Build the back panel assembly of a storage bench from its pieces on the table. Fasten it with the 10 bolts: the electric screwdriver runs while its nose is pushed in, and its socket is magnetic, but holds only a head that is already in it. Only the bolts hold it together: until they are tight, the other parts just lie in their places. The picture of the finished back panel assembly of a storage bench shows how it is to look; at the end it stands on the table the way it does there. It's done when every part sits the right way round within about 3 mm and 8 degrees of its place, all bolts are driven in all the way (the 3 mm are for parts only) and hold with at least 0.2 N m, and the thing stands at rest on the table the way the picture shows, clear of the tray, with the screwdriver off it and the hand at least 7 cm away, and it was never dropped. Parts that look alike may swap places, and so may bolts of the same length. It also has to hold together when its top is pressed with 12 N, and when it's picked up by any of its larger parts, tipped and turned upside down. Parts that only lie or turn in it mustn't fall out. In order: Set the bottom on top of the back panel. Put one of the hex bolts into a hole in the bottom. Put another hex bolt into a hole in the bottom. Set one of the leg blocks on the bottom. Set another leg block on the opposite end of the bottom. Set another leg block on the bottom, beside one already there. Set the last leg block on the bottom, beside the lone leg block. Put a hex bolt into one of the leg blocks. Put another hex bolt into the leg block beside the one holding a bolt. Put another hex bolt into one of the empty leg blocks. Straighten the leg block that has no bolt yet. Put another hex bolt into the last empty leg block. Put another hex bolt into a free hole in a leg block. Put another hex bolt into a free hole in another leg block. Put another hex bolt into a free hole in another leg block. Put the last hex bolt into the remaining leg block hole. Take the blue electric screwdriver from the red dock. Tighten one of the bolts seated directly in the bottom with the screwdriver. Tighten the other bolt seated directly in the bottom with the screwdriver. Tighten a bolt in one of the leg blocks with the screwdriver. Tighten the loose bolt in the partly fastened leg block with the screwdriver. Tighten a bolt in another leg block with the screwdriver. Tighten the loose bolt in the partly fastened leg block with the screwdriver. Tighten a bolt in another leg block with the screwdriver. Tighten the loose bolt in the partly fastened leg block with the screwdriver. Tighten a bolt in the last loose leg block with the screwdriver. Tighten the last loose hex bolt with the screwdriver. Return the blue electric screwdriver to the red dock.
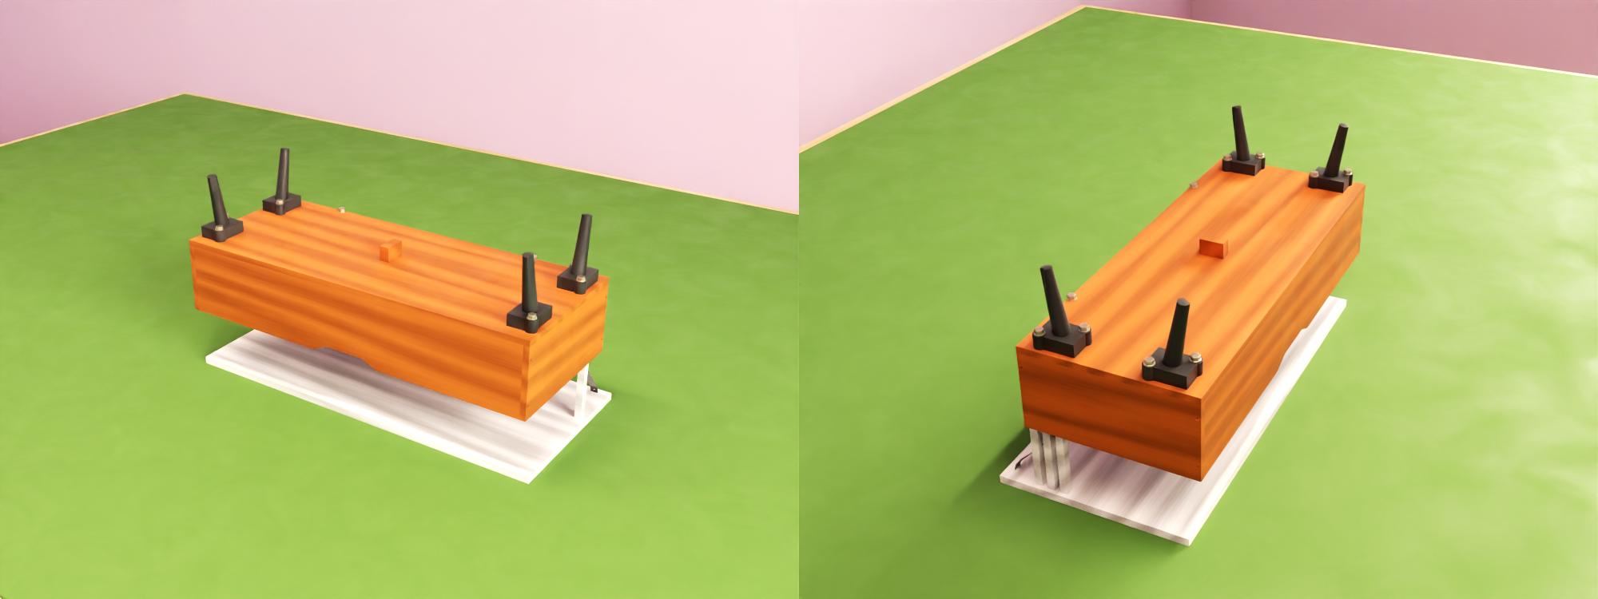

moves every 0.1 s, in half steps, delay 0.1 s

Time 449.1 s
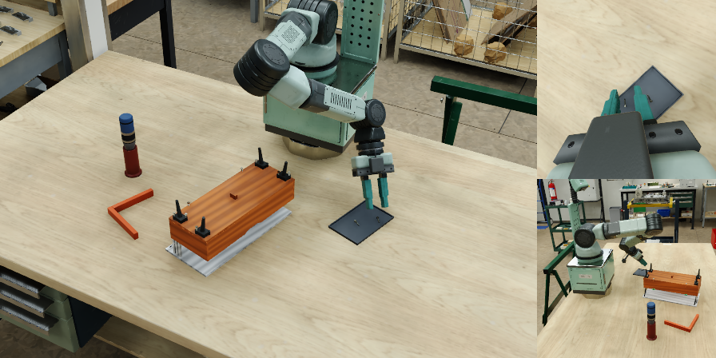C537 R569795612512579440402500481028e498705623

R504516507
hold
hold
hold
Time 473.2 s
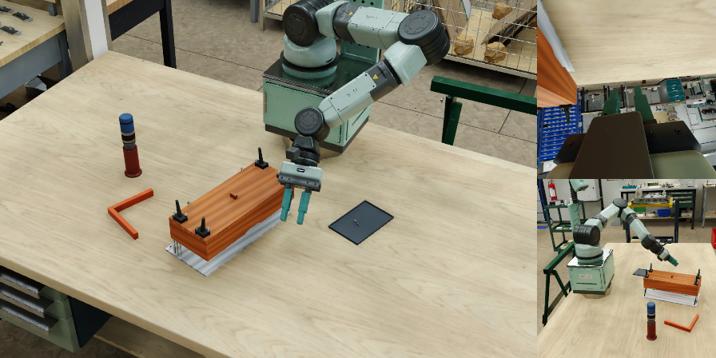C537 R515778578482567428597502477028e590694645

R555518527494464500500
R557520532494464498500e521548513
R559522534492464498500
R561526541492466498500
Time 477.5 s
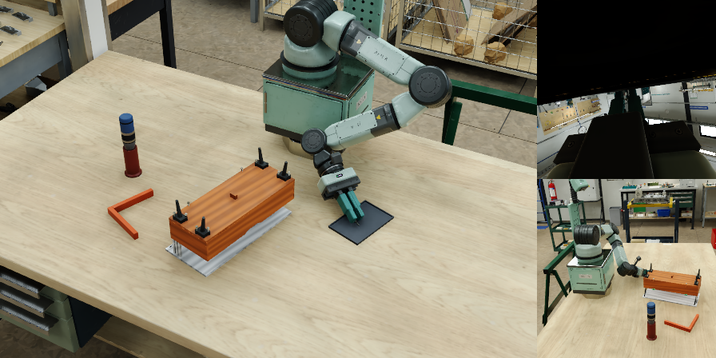C537 R557804612542544421588500547011e602736661

hold
R500502500502500501489
hold
hold
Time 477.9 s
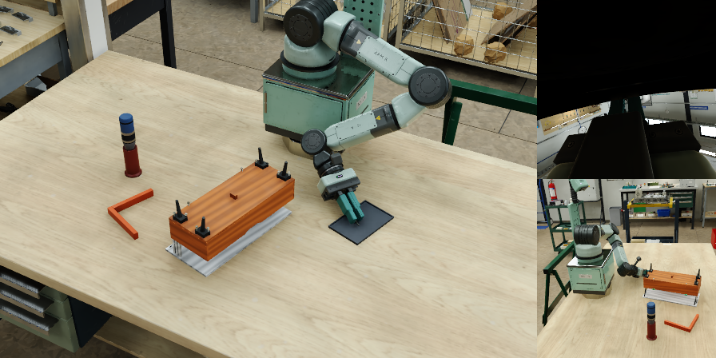C537 R557804612542544421588500547011e602736661

R499502502500500500500
hold
hold
R500502500
hold
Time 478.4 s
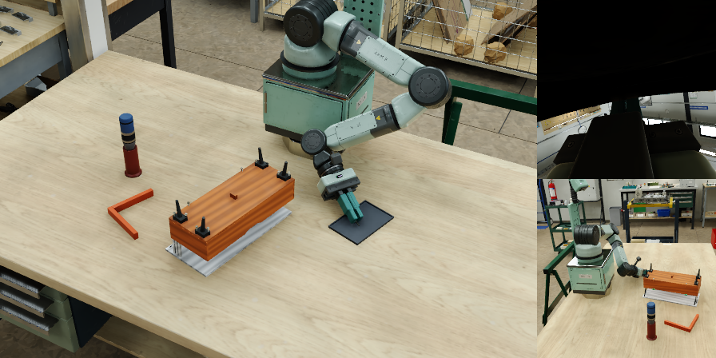C537 R557804612542544420588500547006e602736661

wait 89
R501488496504500501500
R504466493507502504500
R509448484514502508500
R513442477525504514500
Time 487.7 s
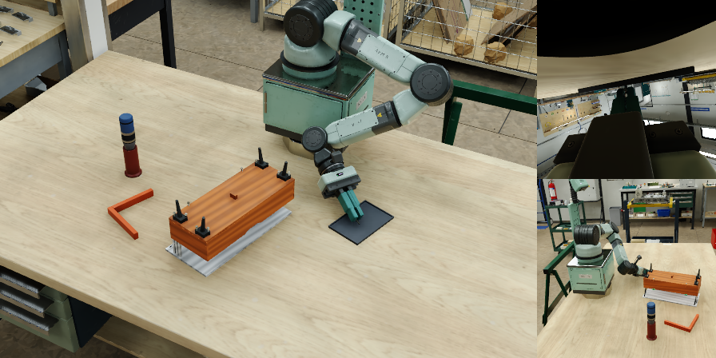C537 R557801611541546421589500546006e603733661

R514442473533504516500
R511444476535504517500
R506448479535504517500
R504450478535504517500
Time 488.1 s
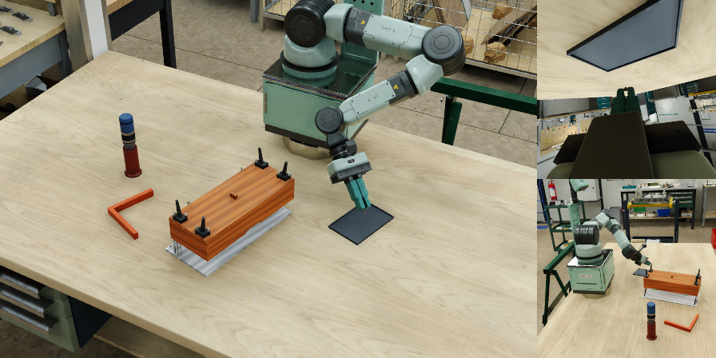C537 R560789606534566433590499544006e608710665

R504448480535504517500
R503448484535502517500
R500450485535500517500
R498450487535500517500e473428507
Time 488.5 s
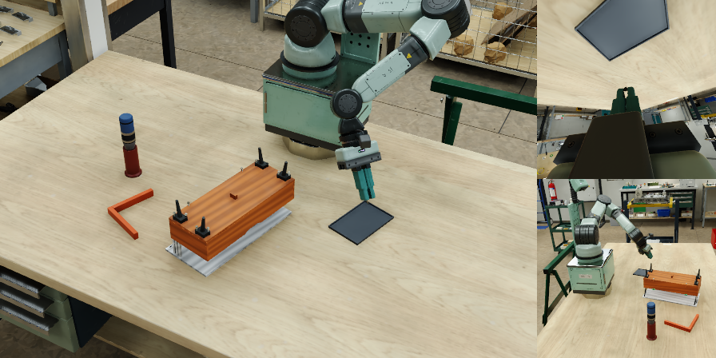C537 R561778602524584451591499542006e605686669

R494452492535500517500
R490450493537498517500e480466496
R482452497535496517500
R474452503535496517500
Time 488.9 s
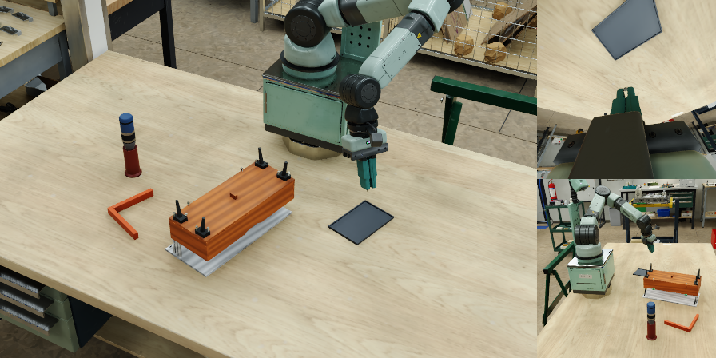C537 R560767599513596475591499542006e600674669

R468456509535496517500
R462458514534494519500
R452460521534492519500e490512472
R442464527534490519500
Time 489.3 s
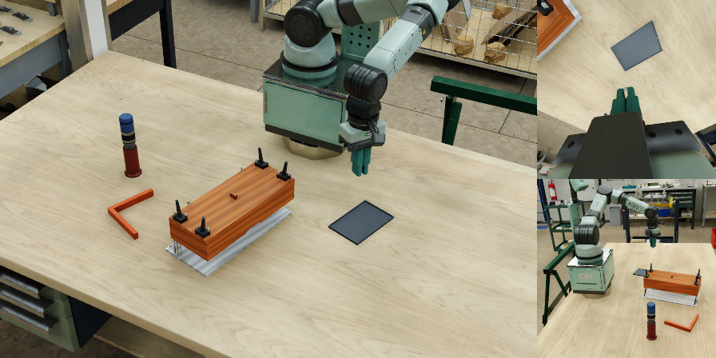C537 R553757601500600500589500545006e597672665

R426472537530486517500
R413482545526482516500
R410496550521482515500e489504482
R406508555515480513500
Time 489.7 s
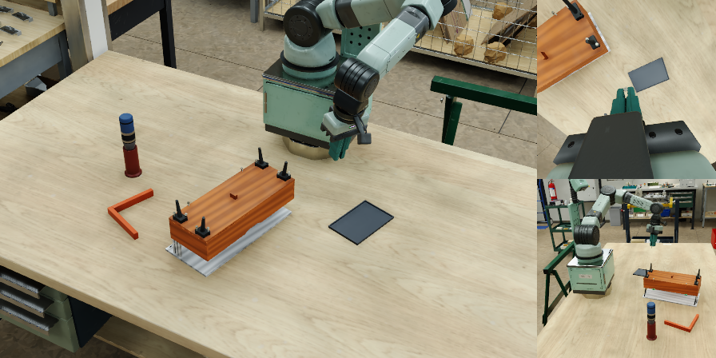C537 R538751608487597521584500554006e593673659

R410522557508480509500e491502489
R416532556503480503500
R421542556501482502500e482496482
R426550553498484501500
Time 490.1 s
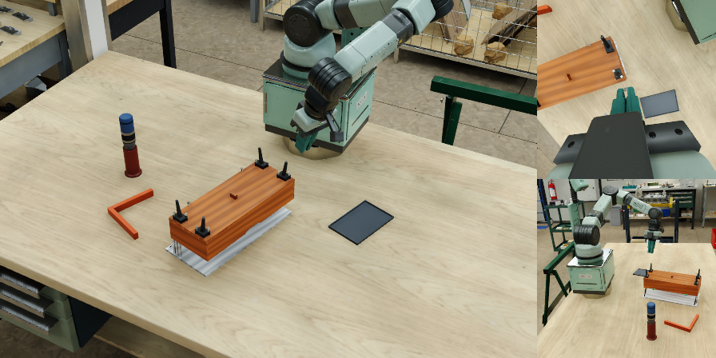C537 R518755621478594526575500566006e590673656

R436556546496486499500e471498471
R449556539496488499500
R465548525496492499500
R481540515
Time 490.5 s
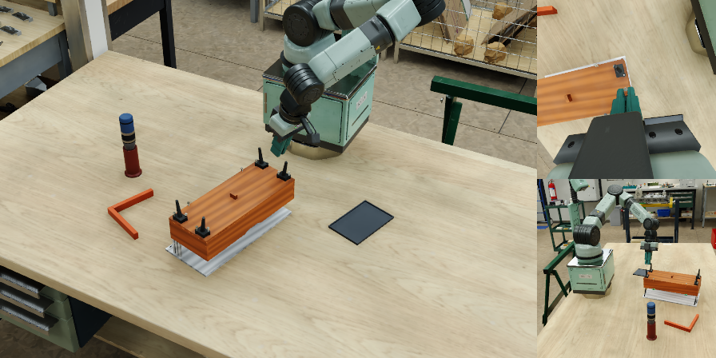C537 R505766631476595521568501573006e584673650

R491524508498498499500
R497510503
hold
hold
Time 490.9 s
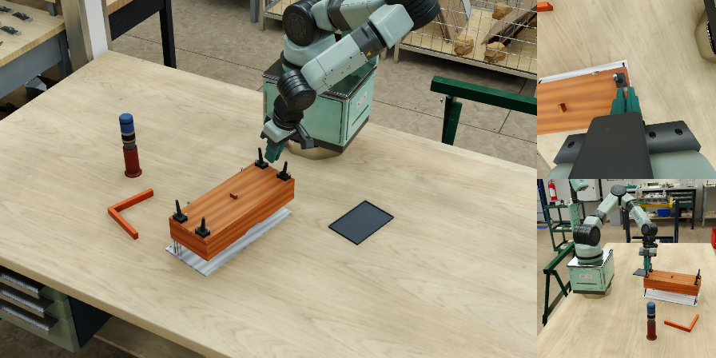C537 R502772633476595520566502575006e581673647

hold
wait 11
R498500499500506500500
R497500497500520500500
R497500497500530500500e497526482
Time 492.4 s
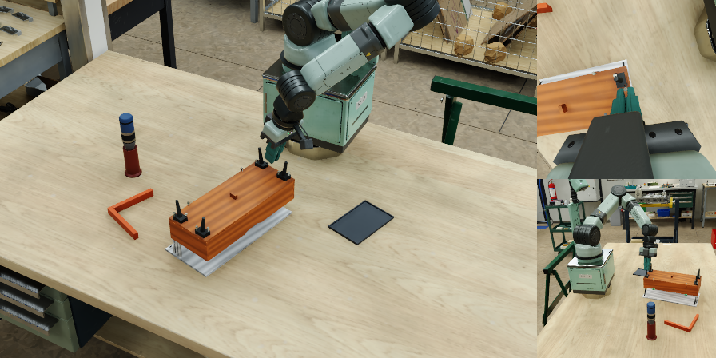C537 R502772633476595520569502572006e581673646

R497502497500534500500
R497502497500534500500
R496500499501528498500
R498500499500518500500
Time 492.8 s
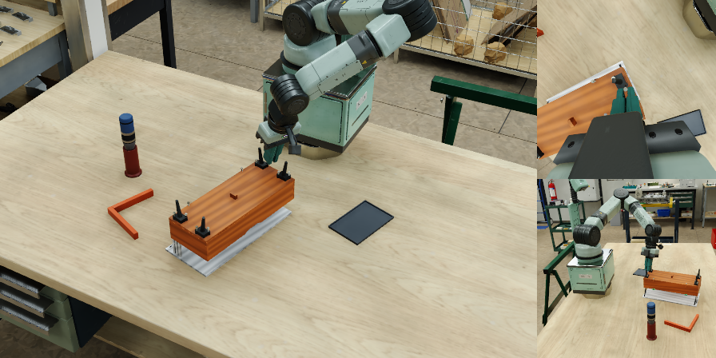C537 R501772632482595526585502553006e580678643

R498500499500508500500
hold
hold
hold
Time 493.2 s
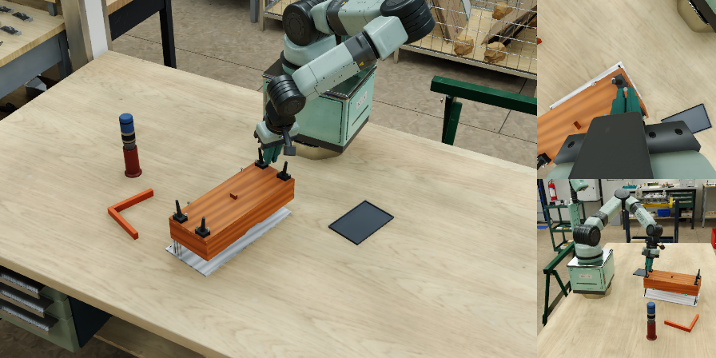C537 R501772632484595527588501548006e578679641

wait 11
R499504502
R499510504
R499510504
R499506502
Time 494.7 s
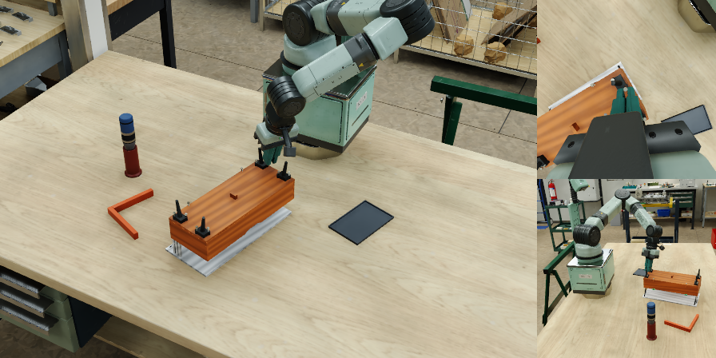C537 R501773632484595527587501548006e578679641

R500504500
R498504499
hold
R498502499
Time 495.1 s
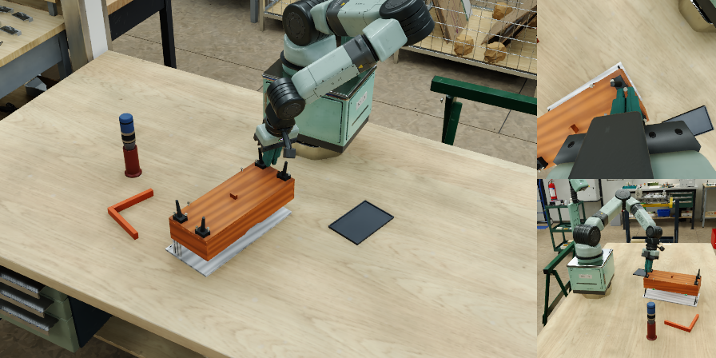C537 R501774632484595527587501548006e578680641

R500502500
R500504500
hold
hold
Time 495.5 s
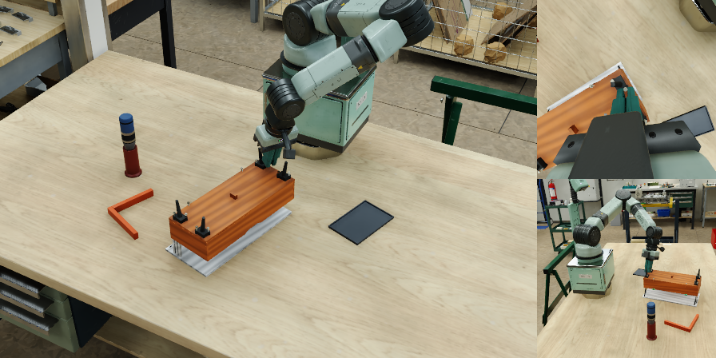C537 R500775632484595527587501548006e578680640

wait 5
R500502500
R500504500
hold
hold
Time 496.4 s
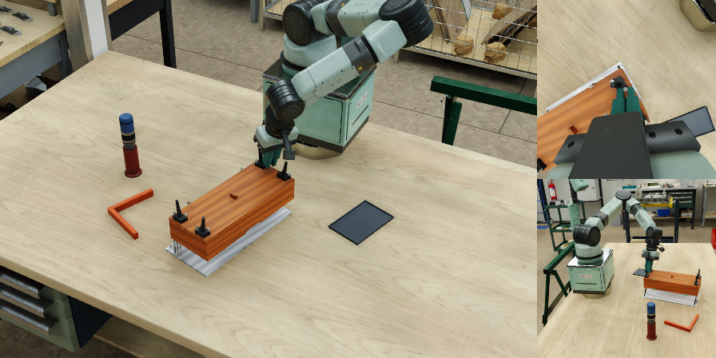C537 R500775632484595527587501548006e578680640

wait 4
R500500500500500500514
R500500500500500500505
hold
hold
hold
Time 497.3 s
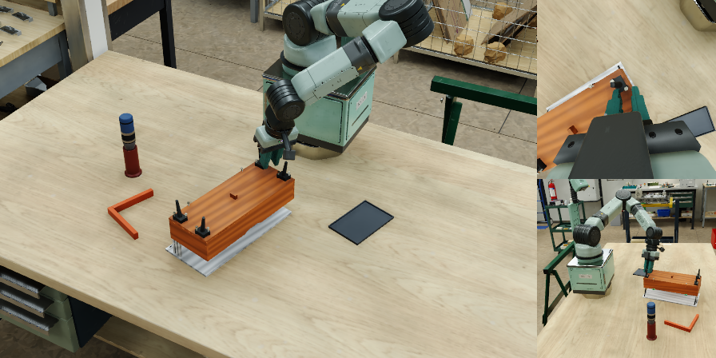C537 R500775632484595527587501548020e578680640

hold
hold
hold
hold
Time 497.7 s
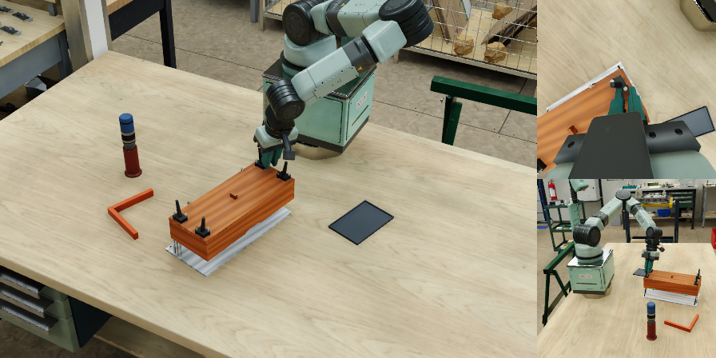C537 R500775632484595527587501548011e578680640

hold
hold
hold
hold
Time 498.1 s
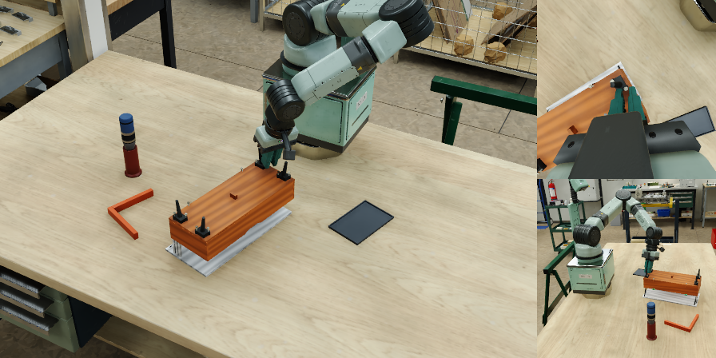C537 R500775632484595527587501548011e578680640

hold
hold
hold
hold
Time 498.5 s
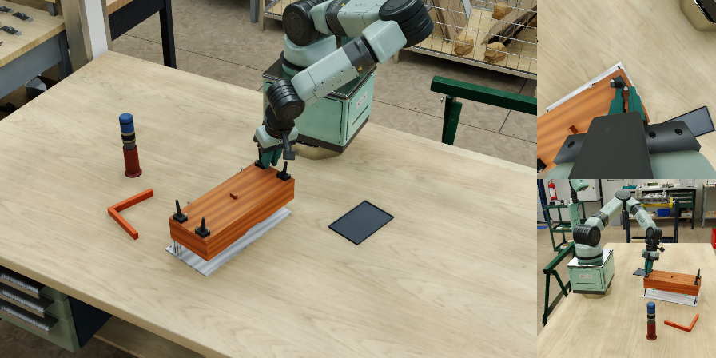C537 R500775632484595527587501548011e578680640

hold
hold
hold
hold
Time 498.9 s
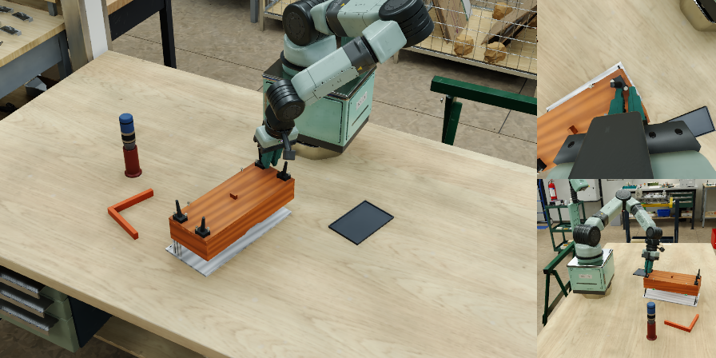C537 R500775632484595527587501548011e578680640

hold
hold
hold
hold
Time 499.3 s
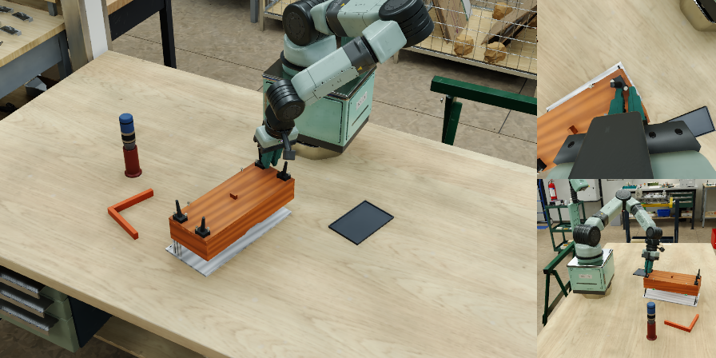C537 R500775632484595527587501548011e578680640

hold
hold
hold
hold
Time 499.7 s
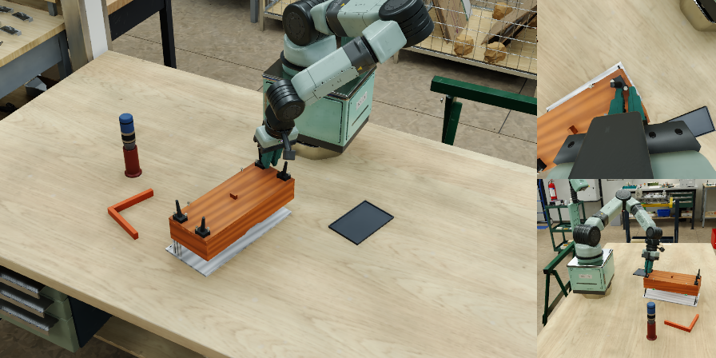C537 R500775632484595527587501548011e578680640

hold
hold
hold
hold
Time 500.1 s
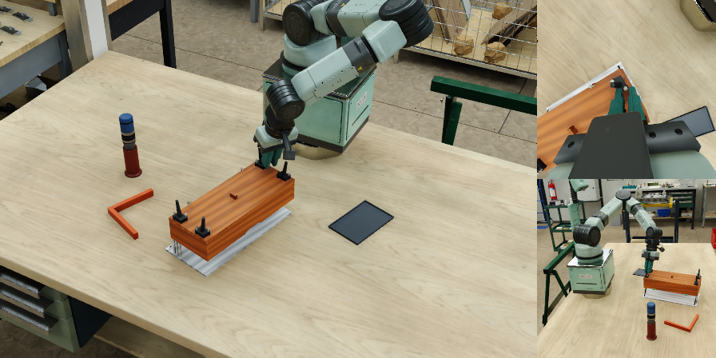C537 R500775632484595527587501548011e578680640

hold
hold
hold
hold
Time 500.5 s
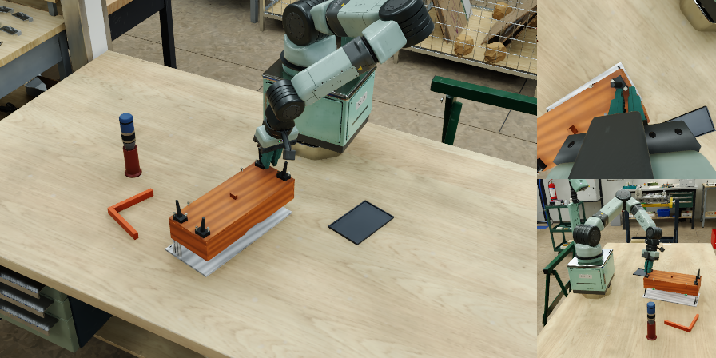C537 R500775632484595527587501548011e578680640

hold
hold
hold
hold
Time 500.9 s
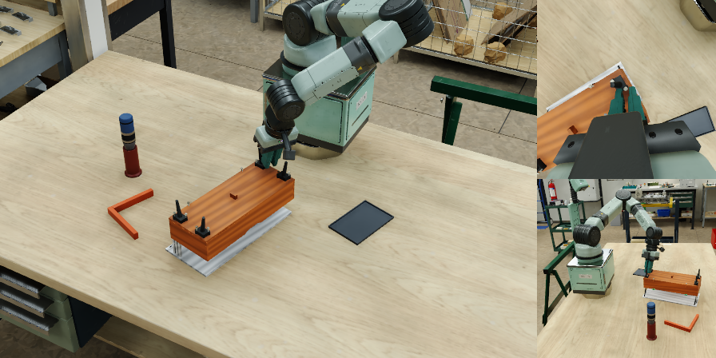C537 R500775632484595527587501548011e578680640

hold
hold
hold
hold
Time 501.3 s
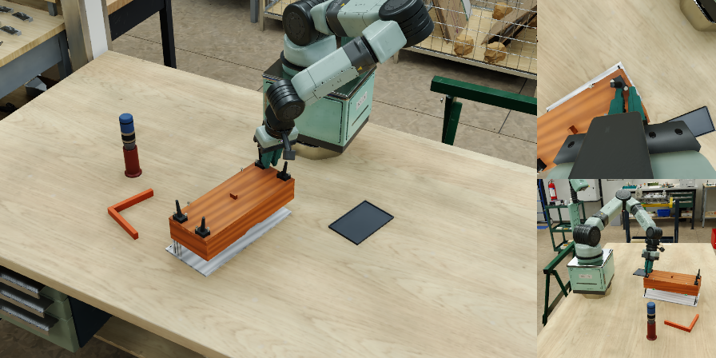C537 R500775632484595527587501548011e578680640

hold
hold
hold
hold
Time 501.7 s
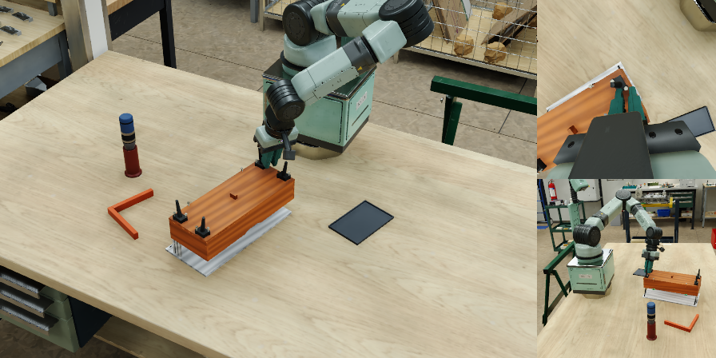C537 R500775632484595527587501548011e578680640

hold
hold
hold
hold
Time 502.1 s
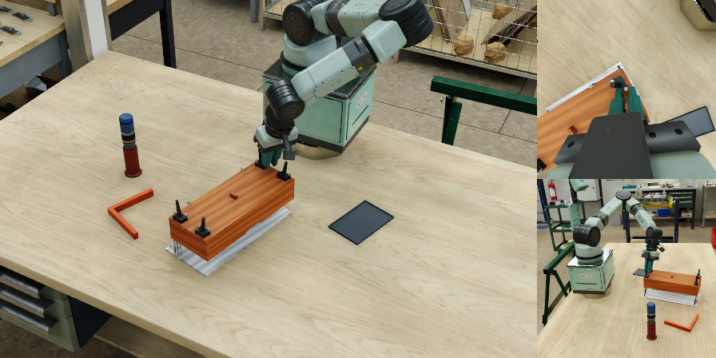C537 R500775632484595527587501548011e578680640

hold
hold
hold
hold
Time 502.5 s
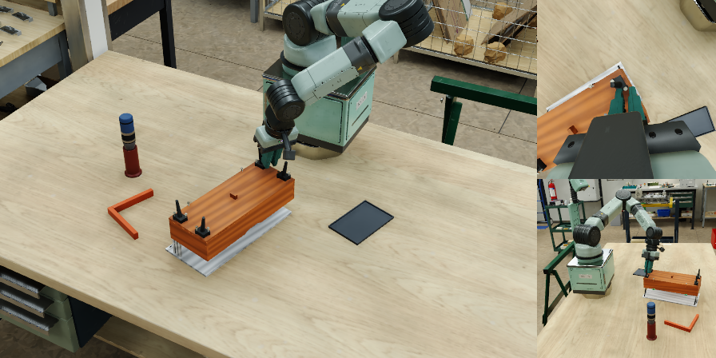C537 R500775632484595527587501548011e578680640

hold
hold
hold
hold
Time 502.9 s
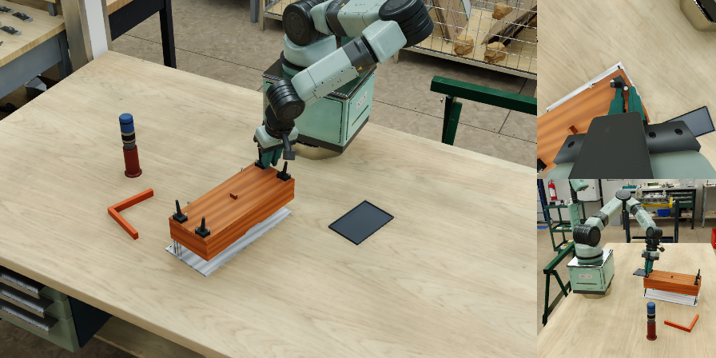C537 R500775632484595527587501548011e578680640

hold
hold
hold
hold
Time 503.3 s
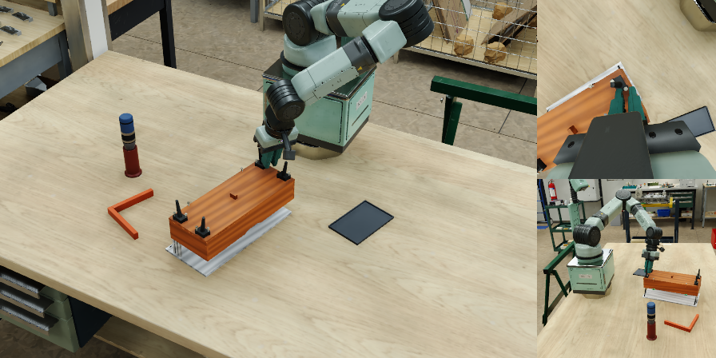C537 R500775632484595527587501548011e578680640

R501488496
R505468491e509490511
R508444488
R507422490
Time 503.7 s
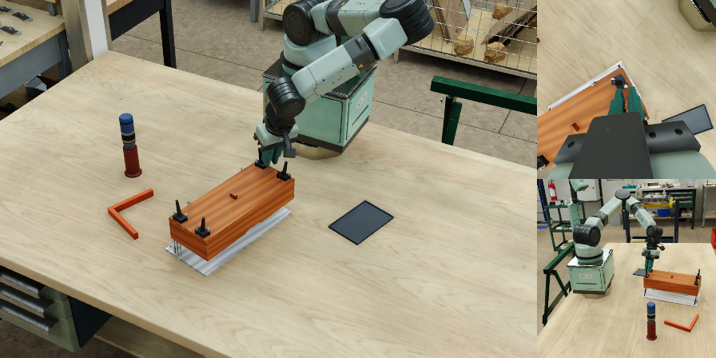C537 R501772631484595527588501548011e578679641

R502410494e507456531
R499404498
R498410501
R499422504
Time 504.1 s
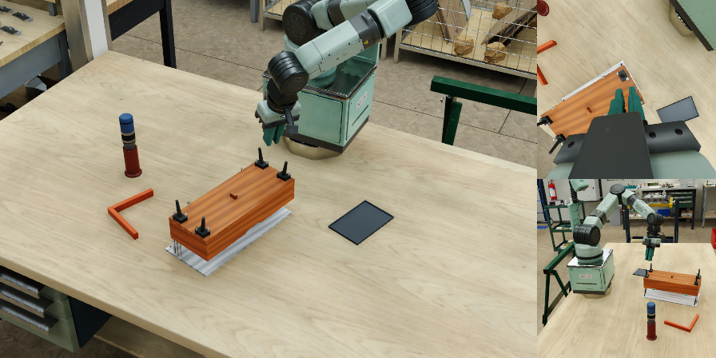C537 R501754630484595526587501548011e580670648

R498440506e503478520
R498458506
R499472504
hold
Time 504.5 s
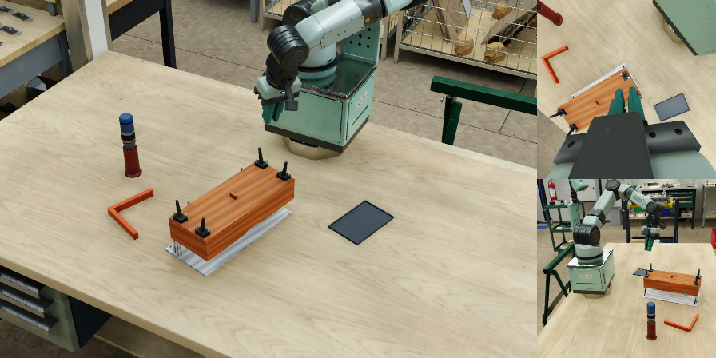C537 R501740631484595527587501548011e580664653

hold
hold
hold
hold
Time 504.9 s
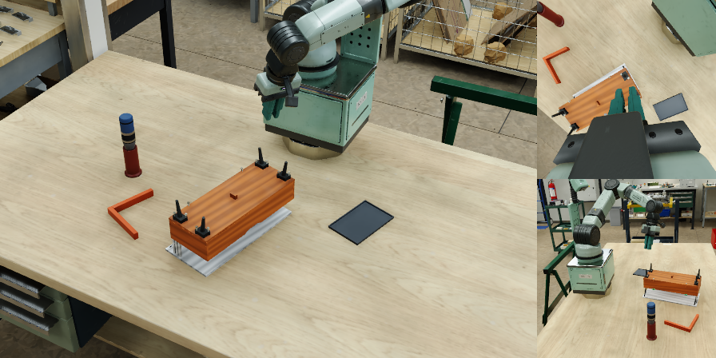C537 R501739631484595527587501548011e580663653

hold
R497500497499502502500
R492502491497504503500
R483506487492508506500e492500493
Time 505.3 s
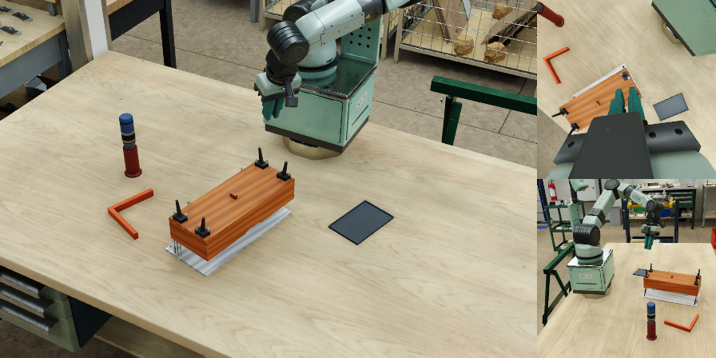C537 R501739631483595527588502548011e580663653

R475510480489514509500e488498490
R466512473486518512500e483500487
R457512468481522515500e480500484
R448514464478526518500e477500480
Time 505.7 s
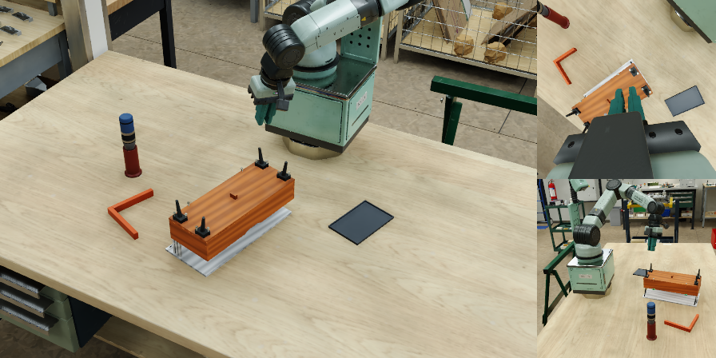C537 R496741627479596521591511539011e578664651

R440514457473532519500e471500477
R431512452468536522500e468500476
R421512449462542524500e464500475
R415508450457546525500e460500473
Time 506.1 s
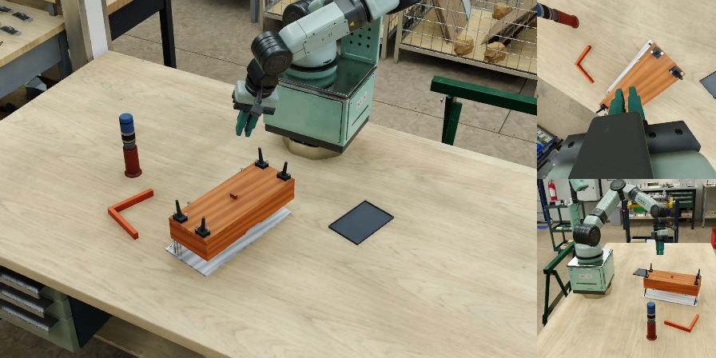C537 R483744618469595509595530513011e571664646

R406504451453552526500e454500474
R397498455448556526500e447498474
R387492458442560527500e443498473
R381484465436564527500e439500473
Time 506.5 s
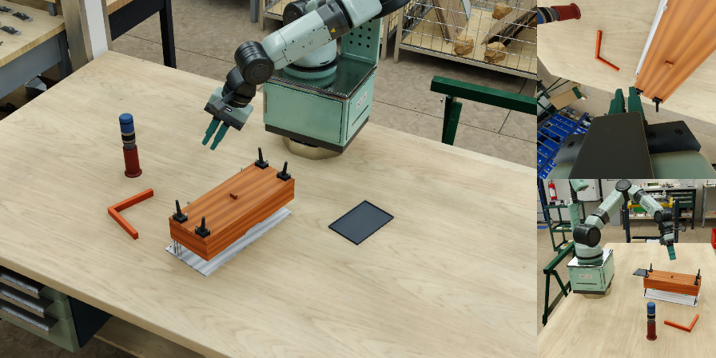C537 R463745608452588493584543466011e561664640

R378478476434566526500e436498477
R374470489427568528500e431498479
R374464504422570529500e430496483
R374458523418572530500
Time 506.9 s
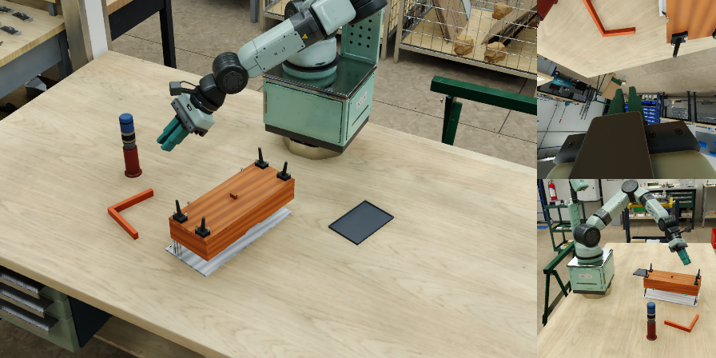C537 R437741602430570483546526415011e548665635

R375452542413572533500e419496491
R384452561411574534500e418496494
R396458575405574532500e414494501
R412472591398576526500e412490509
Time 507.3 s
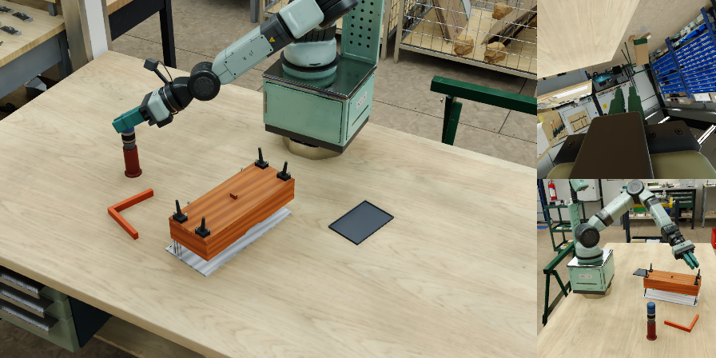C537 R410731610410542492494470405011e531664632

R427490597392576520500e412488515
R440508603383580515500e409484525
R456522599381582515500e413482533
R466528600380588516500e415480539
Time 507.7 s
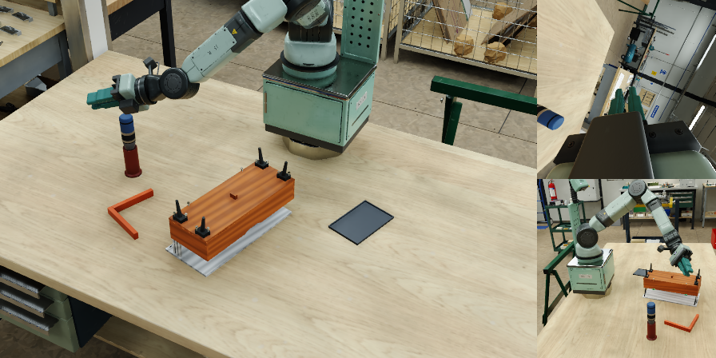C537 R394729631407531519464412470011e512661636

R478532594388588519500e420480545
R488534590389594521500e424478552
R500532577398594522500e431478555
R509530567406596522500e439480557
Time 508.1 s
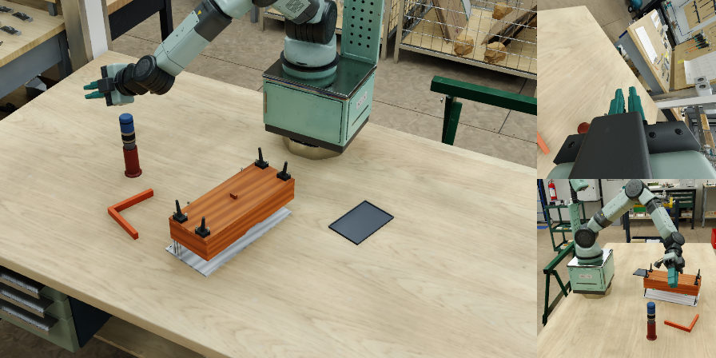C537 R389735651424547544491425565011e494657645

R514528556412598522500e445480559
R520524544419598520500e449482558
R522518530426598516500e455482560
R524512518434592512500e462482558
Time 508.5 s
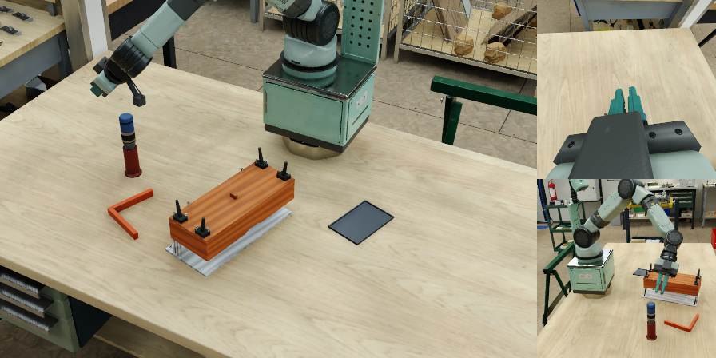C537 R391741664451570552558482580011e483653658

R522506509440588511500e469482555
R521498500446584507500e474484553
R519492493451580504500e478486552
R516488488456574501500
